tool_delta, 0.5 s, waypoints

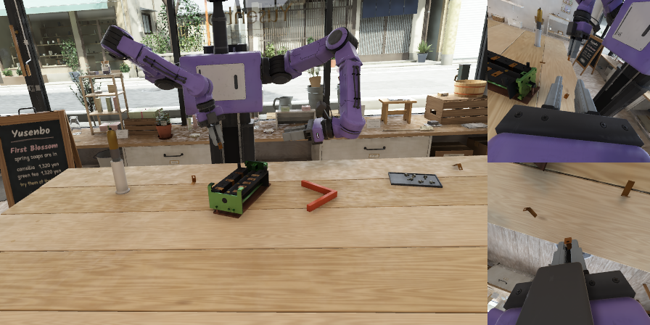R -117 358 1209, 23 97 -1, -92 22 -33, 13. L 131 322 1119, -94 18 30, 27 -13 95, 26. Base. Camera 475, -2 35 94, 100 6 0

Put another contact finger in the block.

R534380513525518456498 L482542535466507479500
